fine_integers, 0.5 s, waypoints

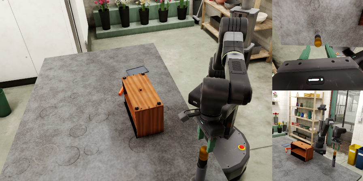R 655 249 240, 0 0 -100, -50 -86 0, 52. Base. Camera 1167 478 867, -55 -60 -59, -69 72 -8
65451,24892,23959,30307,-8168,92,5198,0,0,0

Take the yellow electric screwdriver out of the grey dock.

65526,25064,23488,30362,-8131,196,5198,-7,-6,2
